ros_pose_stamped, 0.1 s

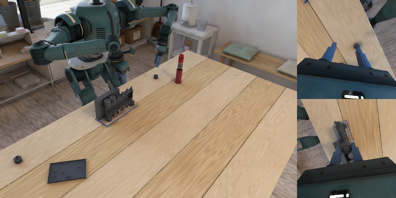R 431 -195 210, 0 22 -97, 100 -7 -2, 29. L 352 178 127, 0 -30 -95, -71 67 -21, 58. Base. Camera 1177 -890 850, -51 62 -60, 75 66 4
right_pose: {position: {x: 0.4313, y: -0.1953, z: 0.2104}, orientation: {x: -0.729, y: -0.675, z: -0.076, w: 0.084}}
right_gripper: {position: 0.0291}
left_pose: {position: {x: 0.3519, y: 0.1782, z: 0.1271}, orientation: {x: 0.379, y: -0.913, z: 0.140, w: 0.059}}
left_gripper: {position: 0.0580}
base: {forward: 0.0000, left: 0.0000, turn_left: 0.000}

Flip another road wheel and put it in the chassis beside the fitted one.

right_pose: {position: {x: 0.4284, y: -0.2189, z: 0.1857}, orientation: {x: -0.697, y: -0.717, z: -0.007, w: 0.011}}
right_gripper: {position: 0.0202}
left_pose: {position: {x: 0.3351, y: 0.1992, z: 0.0927}, orientation: {x: 0.384, y: -0.923, z: 0.034, w: 0.015}}
base: {forward: 0.0000, left: 0.0001, turn_left: 0.000}
